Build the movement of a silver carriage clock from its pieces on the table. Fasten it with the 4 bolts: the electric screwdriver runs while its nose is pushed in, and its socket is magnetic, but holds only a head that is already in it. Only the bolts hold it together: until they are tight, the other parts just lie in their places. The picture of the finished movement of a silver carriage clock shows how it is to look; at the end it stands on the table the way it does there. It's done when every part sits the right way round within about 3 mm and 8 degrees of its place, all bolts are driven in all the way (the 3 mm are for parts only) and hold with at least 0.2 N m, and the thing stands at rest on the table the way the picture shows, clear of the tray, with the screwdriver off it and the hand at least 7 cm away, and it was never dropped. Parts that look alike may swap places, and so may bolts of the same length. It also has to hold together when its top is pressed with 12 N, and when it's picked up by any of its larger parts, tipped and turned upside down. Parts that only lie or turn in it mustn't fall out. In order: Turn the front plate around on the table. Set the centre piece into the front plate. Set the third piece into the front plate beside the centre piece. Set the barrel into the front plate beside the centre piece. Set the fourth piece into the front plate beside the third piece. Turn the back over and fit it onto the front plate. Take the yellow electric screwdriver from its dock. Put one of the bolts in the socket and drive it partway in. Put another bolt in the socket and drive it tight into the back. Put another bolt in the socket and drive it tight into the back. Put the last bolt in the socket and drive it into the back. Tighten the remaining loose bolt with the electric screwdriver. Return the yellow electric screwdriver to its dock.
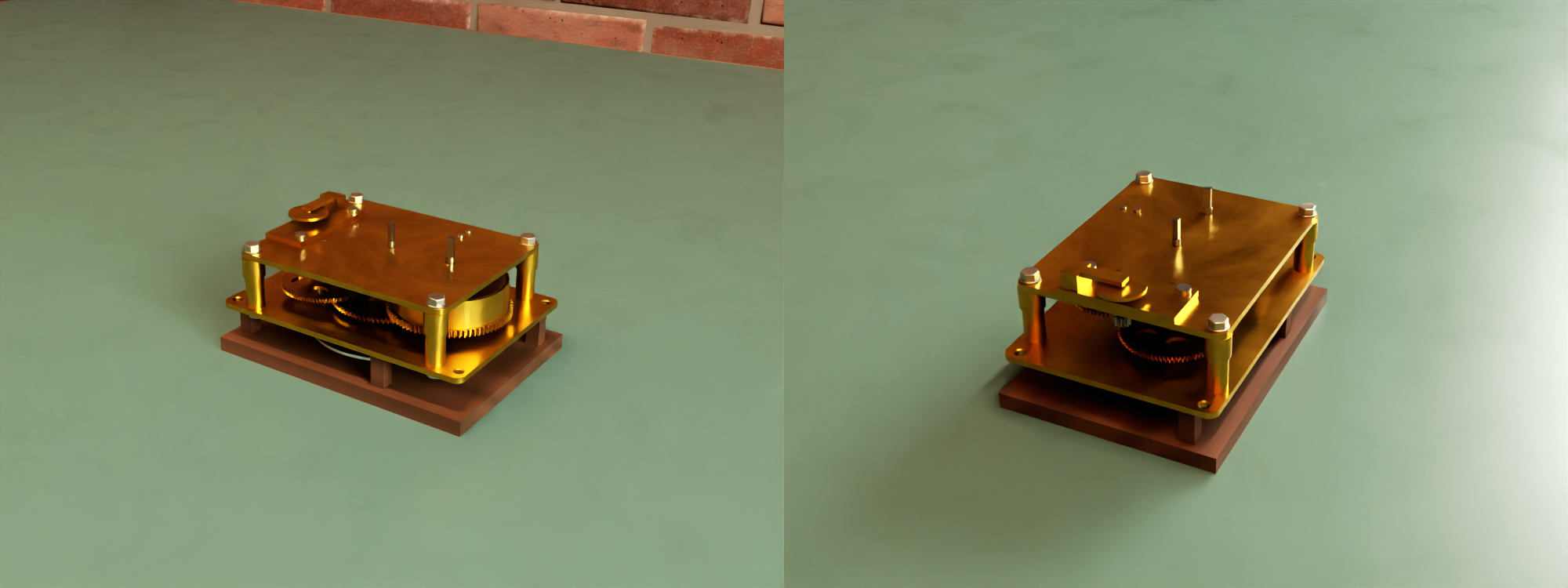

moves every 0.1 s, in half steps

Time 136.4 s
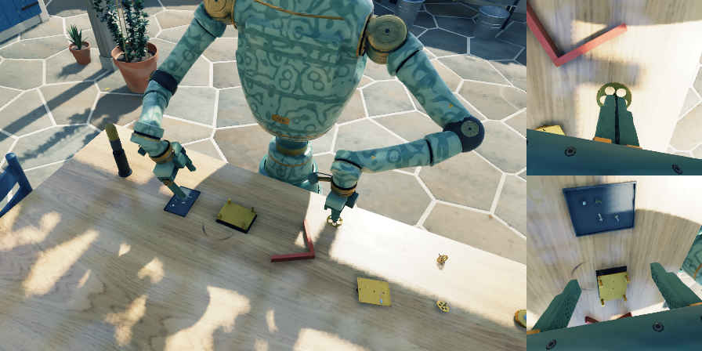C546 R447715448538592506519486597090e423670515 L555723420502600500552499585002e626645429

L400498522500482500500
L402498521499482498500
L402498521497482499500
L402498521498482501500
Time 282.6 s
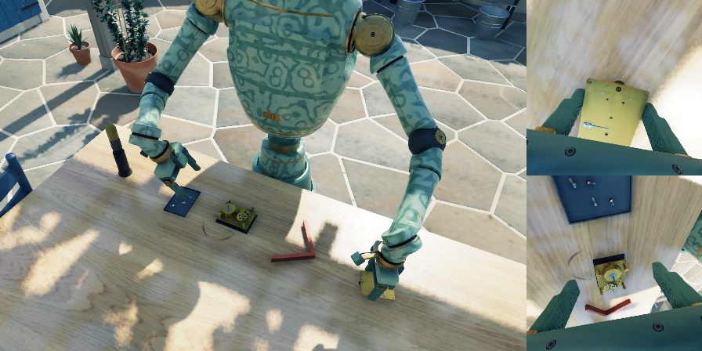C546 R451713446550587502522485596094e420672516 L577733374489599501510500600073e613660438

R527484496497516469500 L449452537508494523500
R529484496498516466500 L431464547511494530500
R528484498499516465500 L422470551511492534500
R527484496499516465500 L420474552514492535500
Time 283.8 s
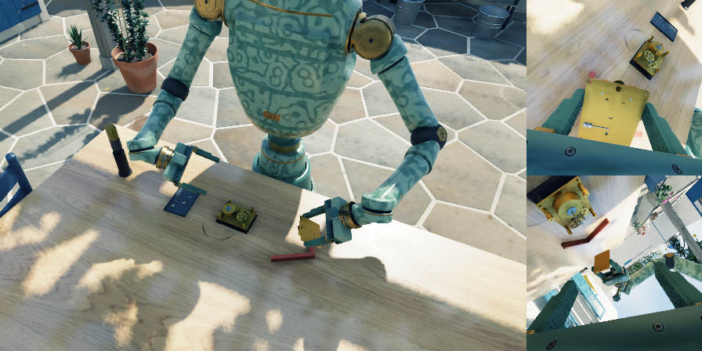C546 R468703444593530480531462587098e431682524 L531714404427566518501476597073e618668450

R524480496503508463505 L425470552515494533500
R523482496504508465500 L427470553517496532500
R526484495502506471496 L428470550518496534500
R532488494501504478500 L428468550518496534500
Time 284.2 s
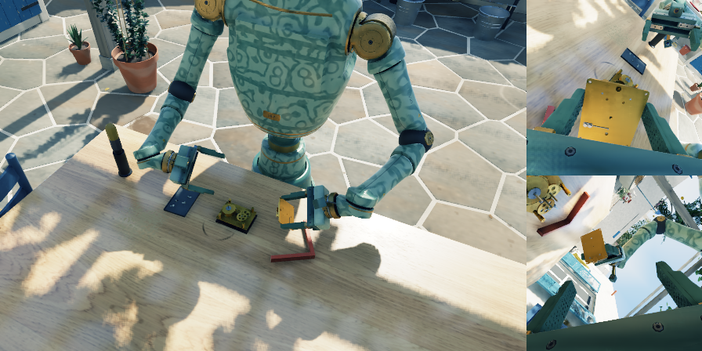C546 R473700443597506475525453584103e436685525 L515708415413545521505465593073e613675457

R536492492500502487500 L428468550518496534500
R532496492502502495507 L428470550517498532500
R520498495 L429470552517498532500
R508500499500500500500 L431470551517498532500
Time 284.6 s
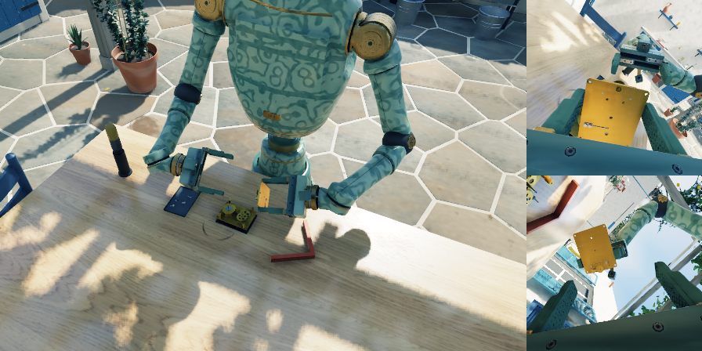C546 R480699441596501474523450584100e440687524 L500701425405520524513455589073e604683464

L432470549516500530500
L439470539513500523500
L450472530509500516500
L466480518
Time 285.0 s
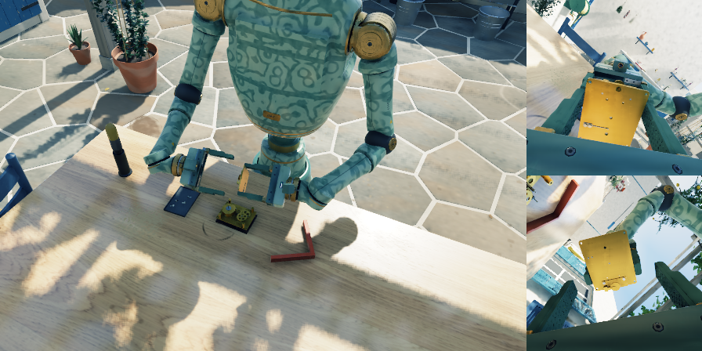C546 R480699441597500474523450584100e441687524 L487695434403501524521450584073e594688470

R501498502 L480486509
hold
hold
hold
hold
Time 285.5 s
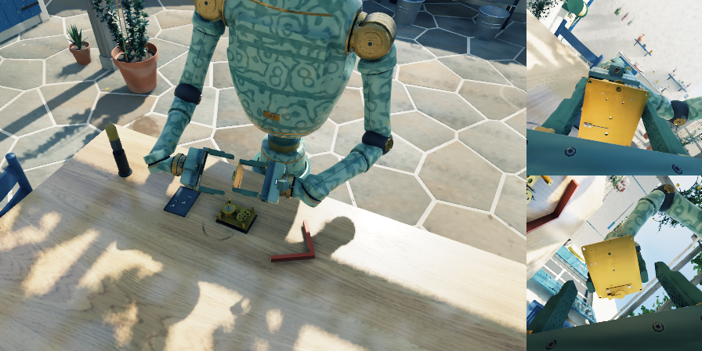C546 R480699441597501474523451584100e441687524 L484694435403500524521450584073e593688470

L500500500
hold
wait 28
R502500499500500500494
R508500499
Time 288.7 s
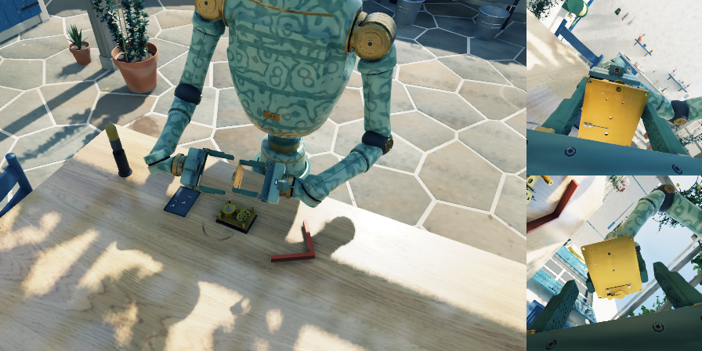C546 R480699441597501474523450584094e441687524 L484694435403500524521450584073e593688470

R518500496498500501494
R526500495
R530502493500498500500
R527500492
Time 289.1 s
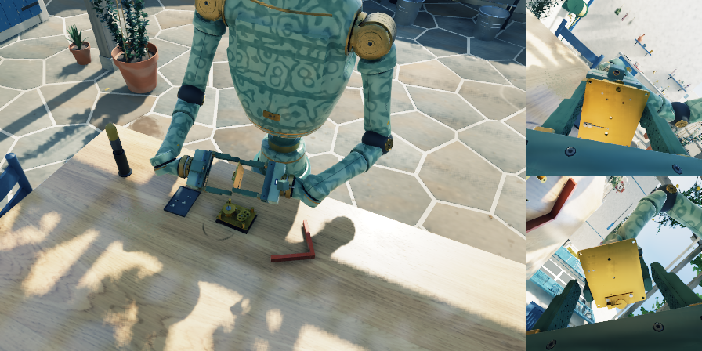C546 R486699440597500475522451584090e443687523 L484694435403500524521450584073e593688470

R522498495500500500500
R514498498
R509500500
R504500500
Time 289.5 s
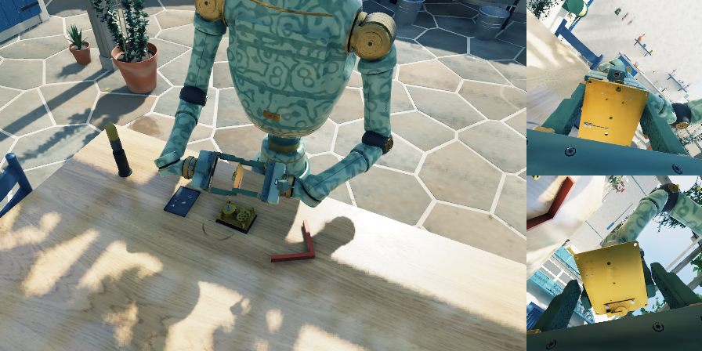C546 R488699439597500475522451584090e445688522 L484694435403500524521450584073e593688470

hold
hold
R500498500500500500460
R500498500500500500460
R500500500500500500460
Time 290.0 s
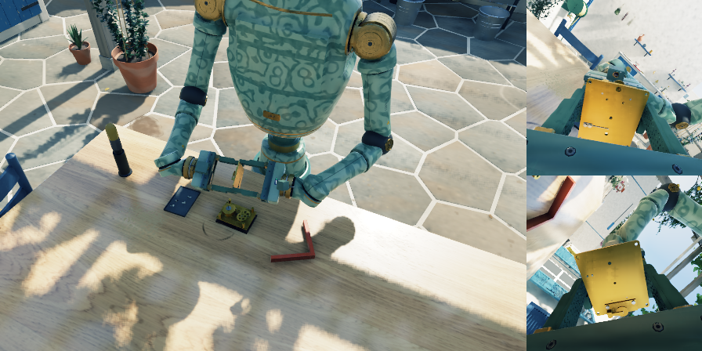C546 R488699439597501475522451584073e445688522 L484694435403500524521450584073e593688470

R501500502500500500490
R501498502500500500490
R501498502500500500490
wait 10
L500500500500500500527
hold
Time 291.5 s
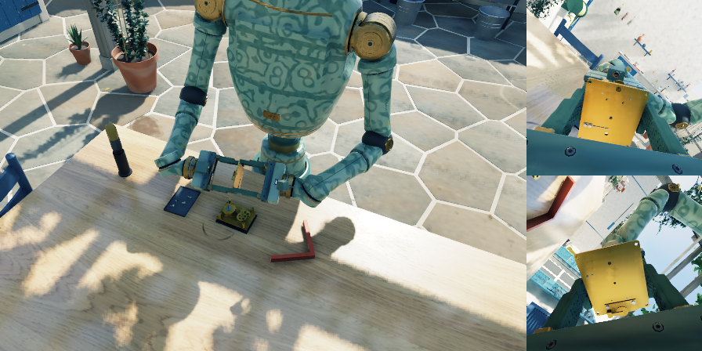C546 R488699439597501474523451584073e445688523 L484694435403500525521449584081e593688470

hold
hold
hold
L504498500
R498500501 L512498497
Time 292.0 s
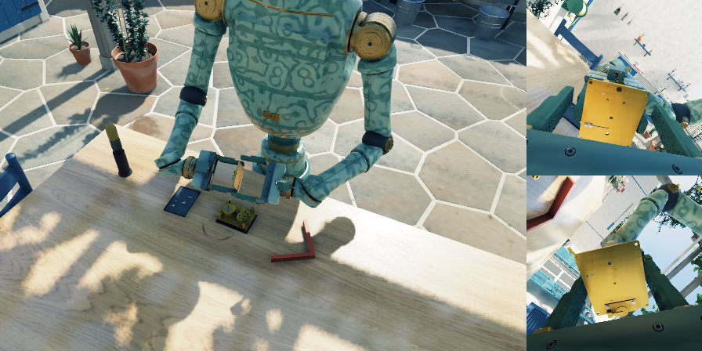C546 R488699439597501474522451584073e445688523 L485694435403500525521450584100e593688470

R496500502 L522498495
R496498502 L532498492
R495502502500500504500 L540500491
R493508503499500512500 L544504486497500499505
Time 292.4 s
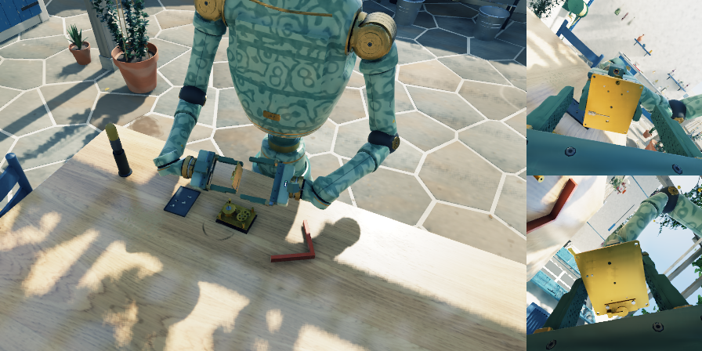C546 R487700439597503474524451584073e445688523 L492694433403500524521450584100e597687470

R494518505498500525500 L545514484488504492500
R492528506499500540500 L544526480478510486500
R491536509500498553500e482498513 L539540475467518480500
R490542511501496561500 L536554473458524475500
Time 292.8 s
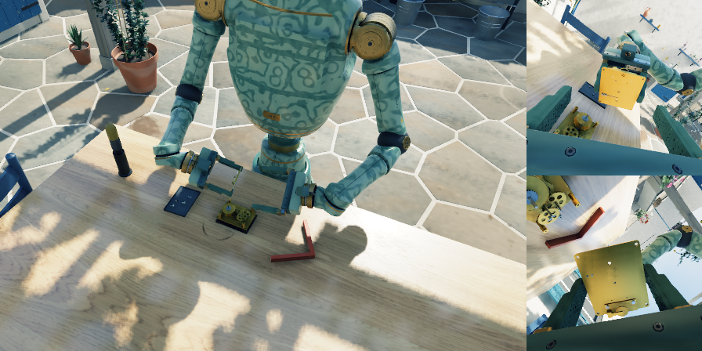C546 R486705440593528475535460585073e441687525 L500699429406513530523461589105e603684465

R486546513501496565500 L535562471452530471500
R483544512499494566500 L533566472451534470505
R483542512501492565500 L528562474455534474500
R482542513504490566500e486488480 L521558479463532477500
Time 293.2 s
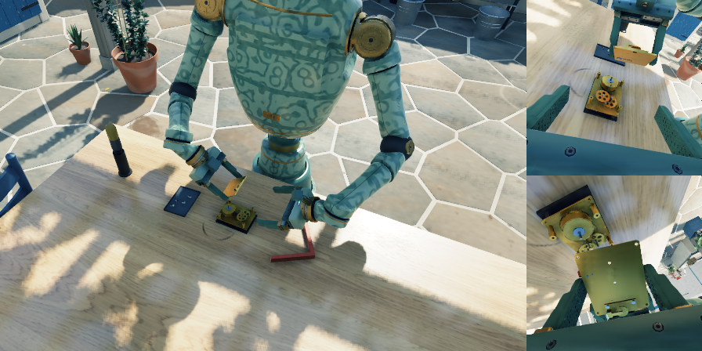C546 R482715443570568479546479586073e436685525 L506712423419543541539486591110e601679453

R480540514506488566500 L505552491475522485500
R480538514508486565500 L490544502487514491500
R484534507509488559500 L478540514493506494500
R489530501509488553500e519494456 L473538517
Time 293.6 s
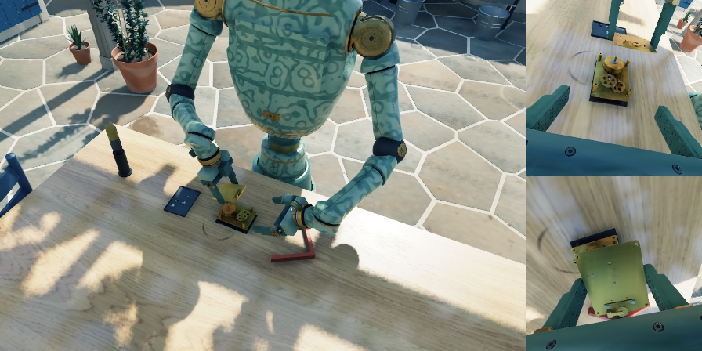C546 R478724445529595489544497590073e435682518 L504724424429554544549494587110e595679450

R504526485506490537500 L472538520
R520520471503494521500 L472536520
R524518467502498510500 L473532519
R523516470 L476528515
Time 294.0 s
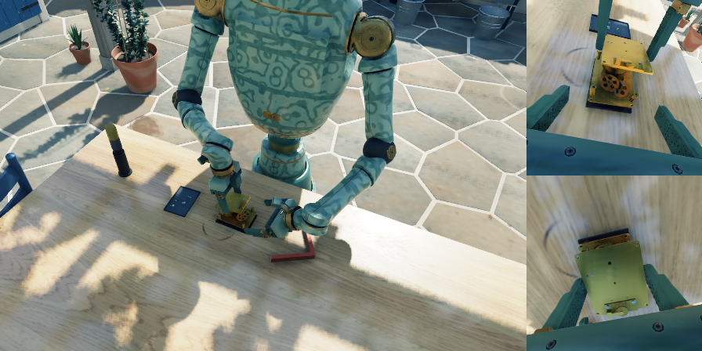C546 R481729439515599493540501592073e442682508 L498731427429554544549494587110e589682453

R515510480 L481522511
L488512508
L495506504
hold
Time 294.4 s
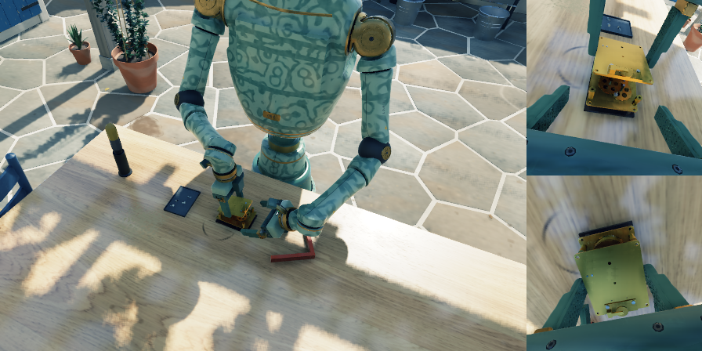C546 R482730438515599492540501592073e444681506 L496734428429554544549494587110e586683454

hold
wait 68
R500500500
hold
R500502500
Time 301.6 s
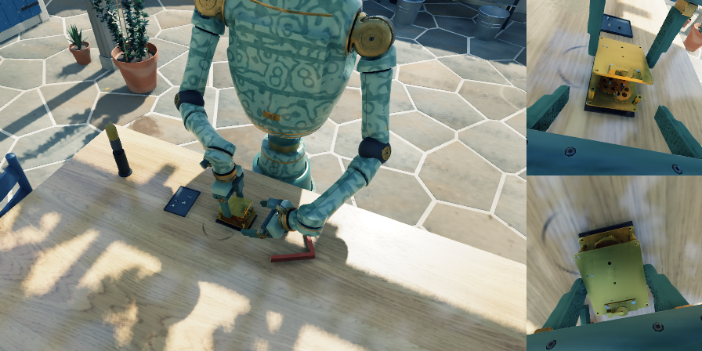C546 R482730438515599493540501592073e444681506 L496734428429555544549494587110e586683454

R500504500
R500506500
R500506500
hold
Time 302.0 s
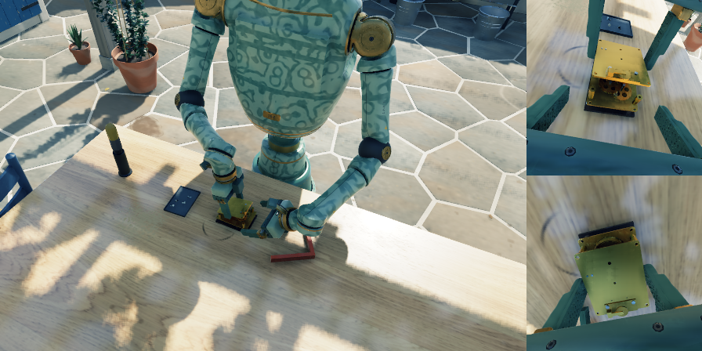C546 R482731437515599493540501592073e445681506 L496734428429555544549494587110e586683454

R501502502
R503500501
hold
R502500499
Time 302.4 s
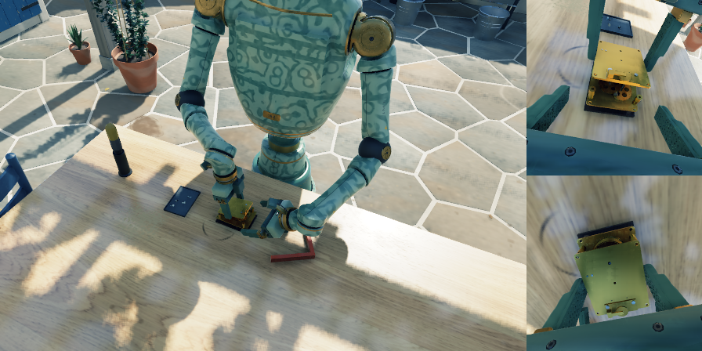C546 R482731437515599493540501592073e445681506 L496734428429555544549494587110e586683454

hold
R502500499
hold
R504500500
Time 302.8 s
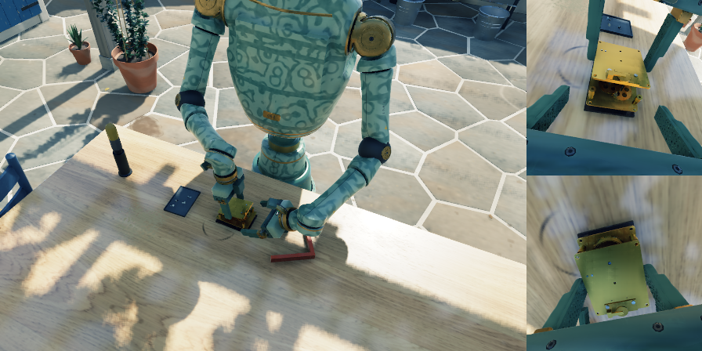C546 R483732437515599493540501592073e445681506 L496734428429555544549494587110e586683454

hold
hold
R502498499
hold
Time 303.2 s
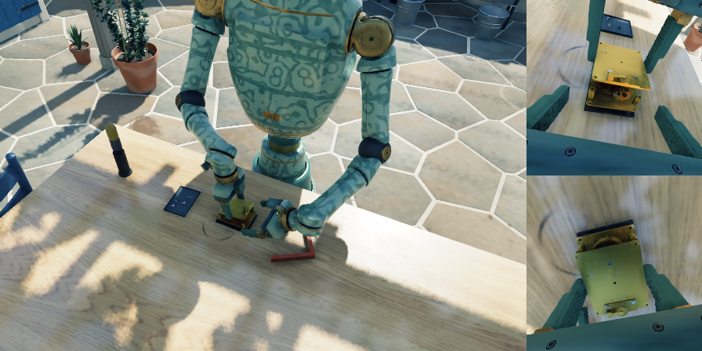C546 R483732437515599493540501592073e445681506 L496734428429555544549494587110e586683454

R502500499
hold
R501500502
R499500503
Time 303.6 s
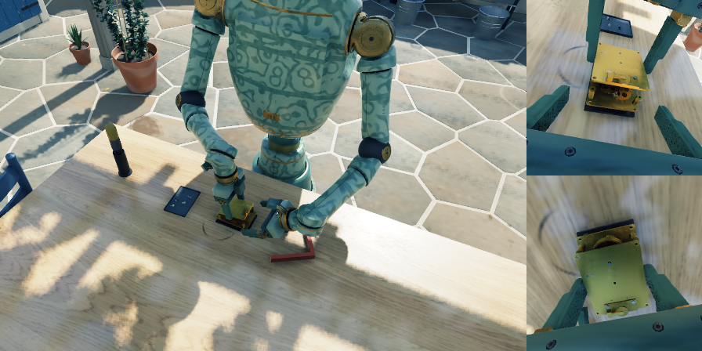C546 R483732437515599493540501592073e445681506 L496734428429555544549494587110e586683454

hold
R498502501
hold
R501502502
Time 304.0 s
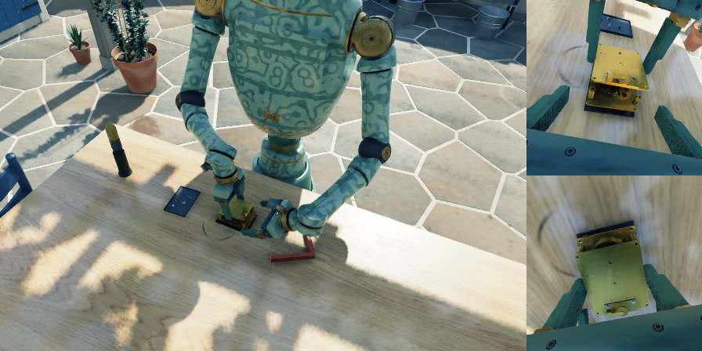C546 R483732437515599492540501592073e445681506 L496734428429555544549494587110e586683454

hold
hold
R502502499
hold
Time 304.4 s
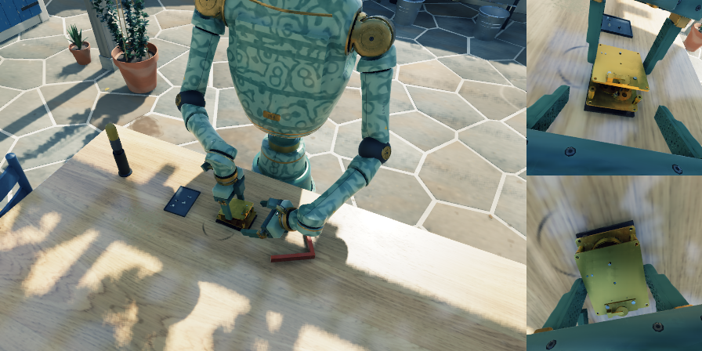C546 R483733437515599492540501592073e445681506 L496734428429555544549494587110e586683454

R503502501
R503502501
hold
R503504501
R501504502502500504500
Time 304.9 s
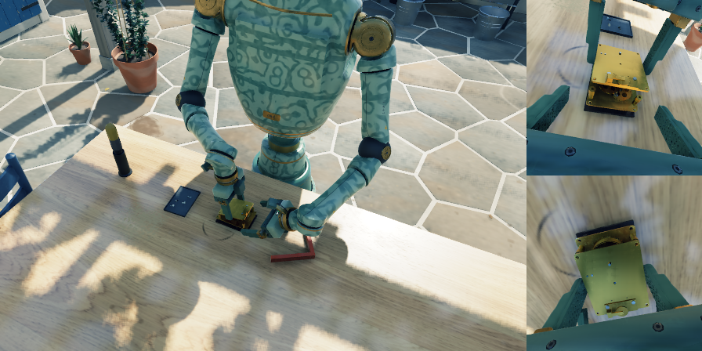C546 R483733437515599492540501592073e446681506 L496734428429555544549494587110e586683454

R500500500500500500500
R498500501501500502500
hold
hold
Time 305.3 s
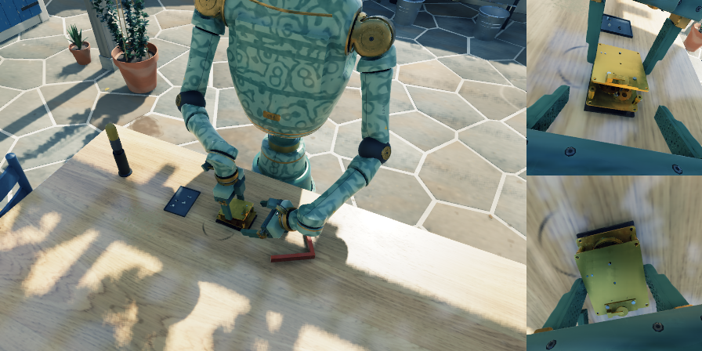C546 R483732437514599493540501592073e446681505 L496734428429555544549494587110e586683454

hold
hold
hold
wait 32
R501502502501500502500
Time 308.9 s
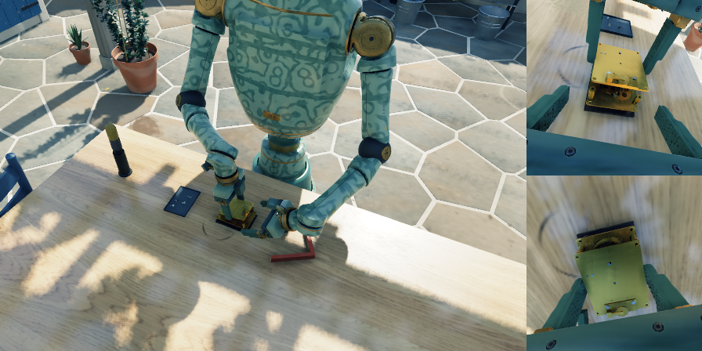C546 R483732437513599493540501592073e446681505 L496734428429555544549494587110e586683454

hold
R499500503500500500500
R499500503499500498500
hold
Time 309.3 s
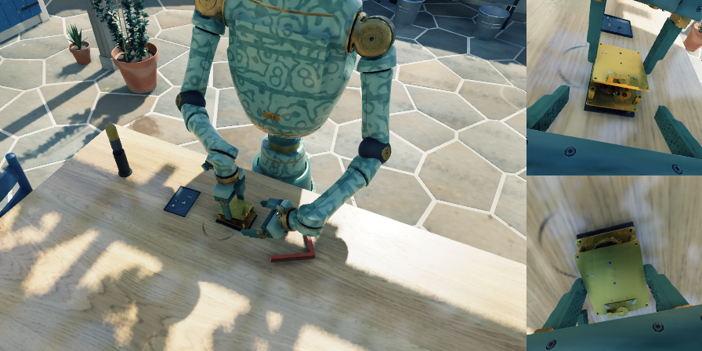C546 R483732437513599493540501591073e446681506 L496734428429555544549494587110e586683454

hold
hold
R502502499499500498500
hold
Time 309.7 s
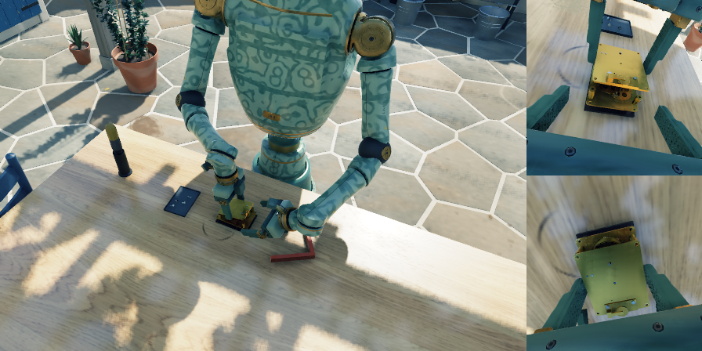C546 R483733437514599492540501592073e445681506 L496734428429555544549494587110e586683454

hold
R503502501
hold
hold
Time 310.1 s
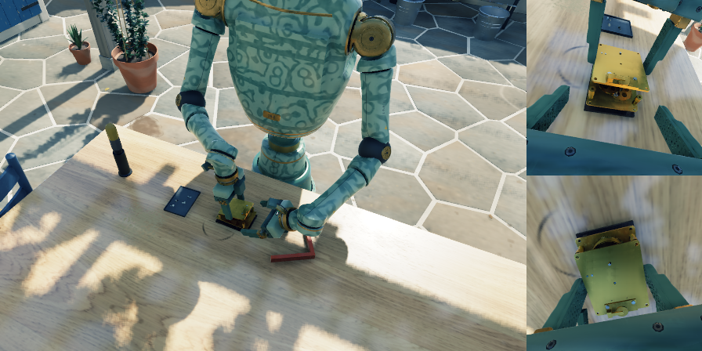C546 R483733437514599492540501591073e446681506 L496734428429555544549494587110e586683454

R503504501
R503504501501500502500
R503506501502500504500
R500506500503500507500
R500500500500500500500
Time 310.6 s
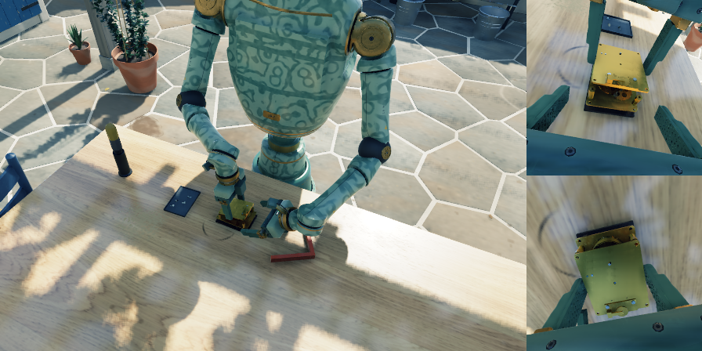C546 R483732437512599493540502591073e446681505 L496734429429555544549494587110e586683454

R498500501499500498500
hold
hold
hold
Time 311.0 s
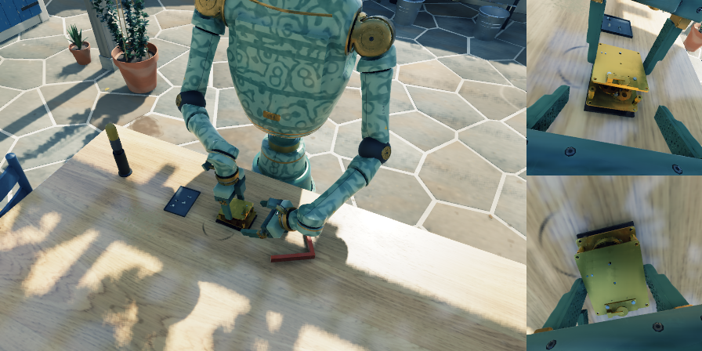C546 R483732437513599493540502591073e446681505 L496734428429555544549494587110e586683454

hold
hold
hold
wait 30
R501502502501500502500
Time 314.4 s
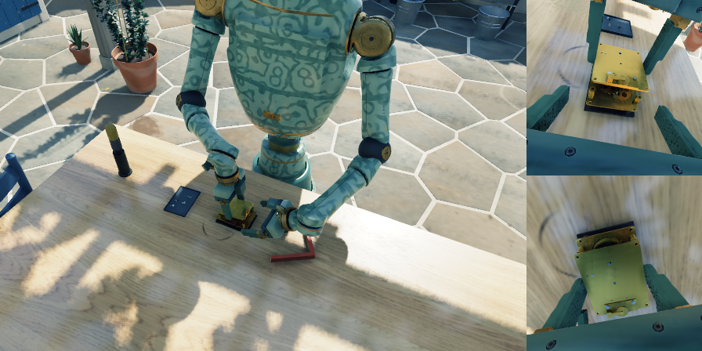C546 R483732437512599493540502591073e446681505 L496734428429555544549494587110e586683454

R499502503
hold
R498500501499500498500
R500500500498500496500
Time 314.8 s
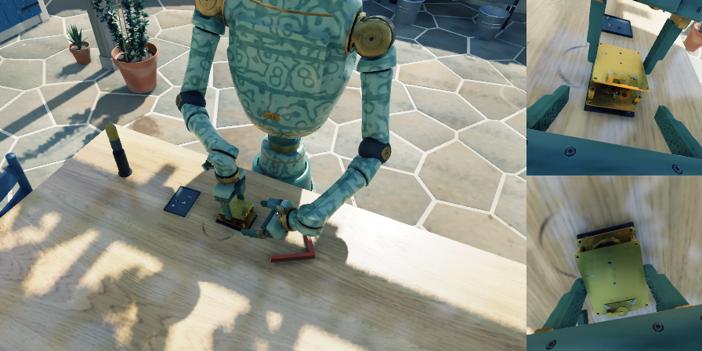C546 R483732437513599493540502591073e446681506 L496734428429555544549494587110e586683454

hold
hold
hold
R501502502
hold
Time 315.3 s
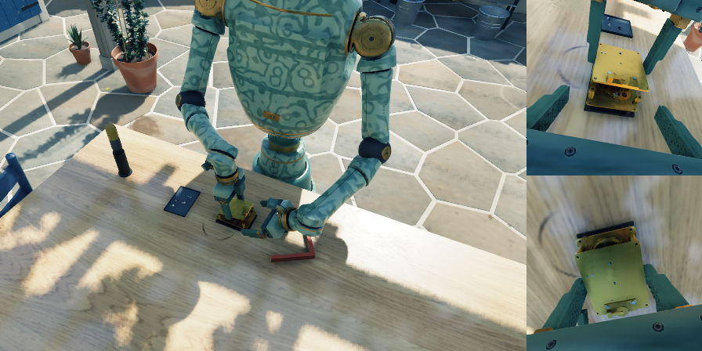C546 R483732437514599492540502591073e445681506 L496734428429555544549494587110e586683454

R502502499
R502502499
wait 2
R501504502
R501506502501502502500
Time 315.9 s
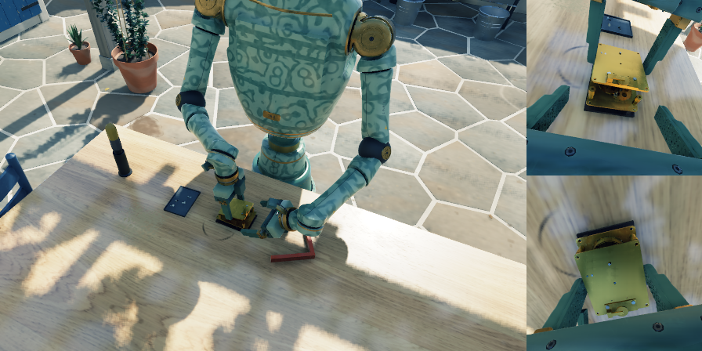C546 R483733437513599492540502591073e446681506 L496734428429555544549494587110e586683454

R501506502502502504500
R500500500500500500500
R498500501500498500500
hold
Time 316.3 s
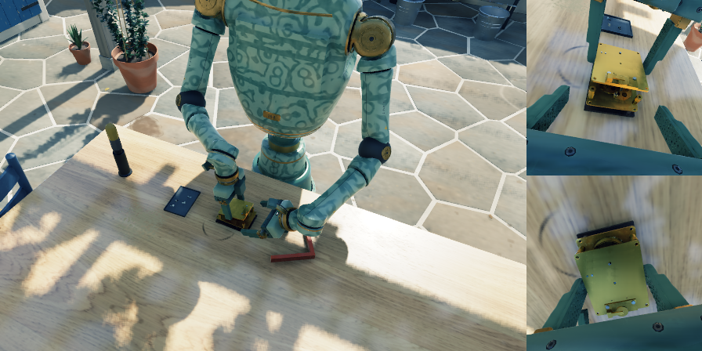C546 R483732437513599492541502591073e446681506 L496734428429555544549494587110e586683454

hold
hold
hold
hold
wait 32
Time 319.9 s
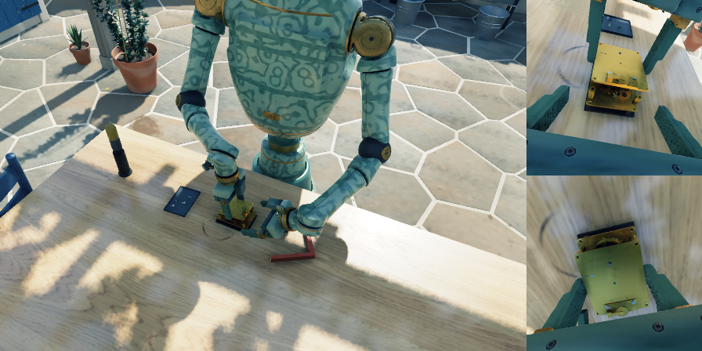C546 R483732437512599492540502591073e446681506 L496734428429555544549494587110e586683454

R499502503503500501500
hold
hold
R501500502499500498500
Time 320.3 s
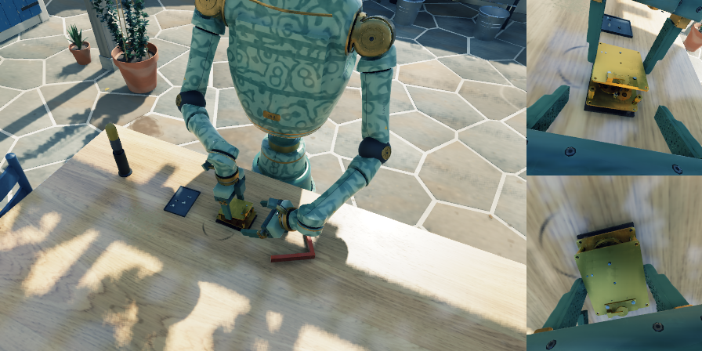C546 R483732437512599493540501591073e446681505 L496734428429555544549494587110e586683454

R501500502500500496500
hold
hold
R500502500
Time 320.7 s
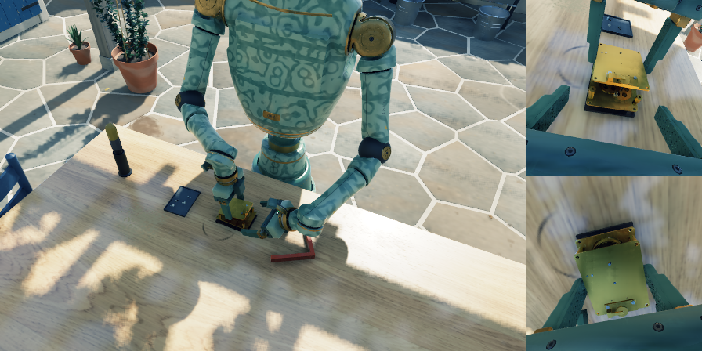C546 R483732438514599493540500591073e445681506 L496734428429555544549494587110e586683454

R502502499
hold
R503502501
R503502501
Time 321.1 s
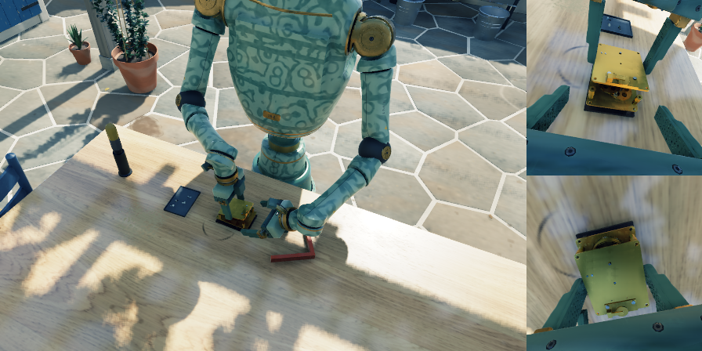C546 R483732437514599493540501591073e446681505 L496734428429555544549494587110e586683454

R503504501
hold
hold
R503506501502502504500
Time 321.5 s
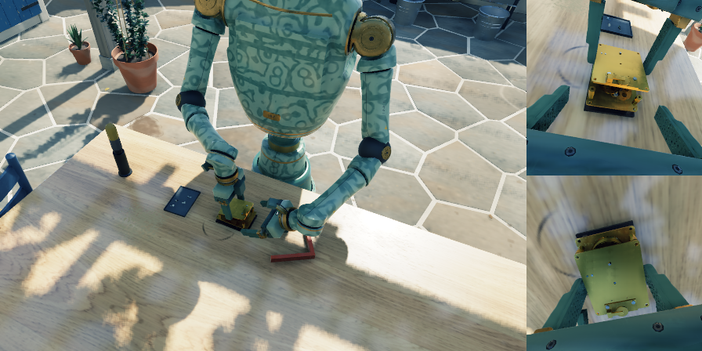C546 R483733437514599493541501591073e446681505 L496734428429555544549494587110e586683454

R503506501503502507500
R500500500500500500500
R498500501
R498500501499500498500
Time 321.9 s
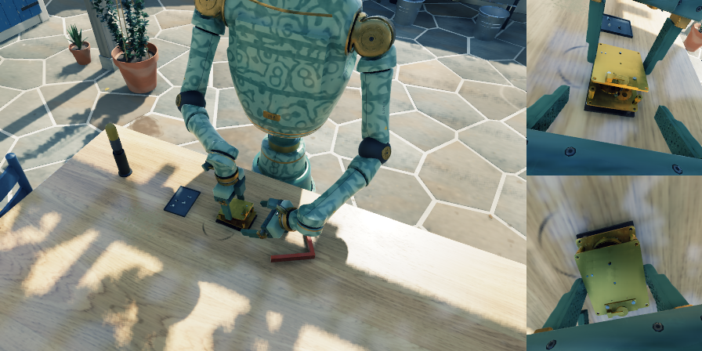C546 R483732437513599493541501591073e446681505 L496734428429555544549494587110e586683454

hold
hold
hold
hold
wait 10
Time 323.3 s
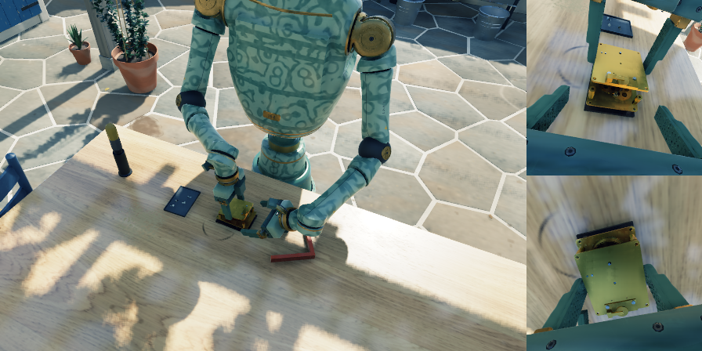C546 R483732437513599493541501591073e446681505 L496734428429555544549494587110e586683454

hold
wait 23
R499502503501500502500
hold
R501500502500500500500
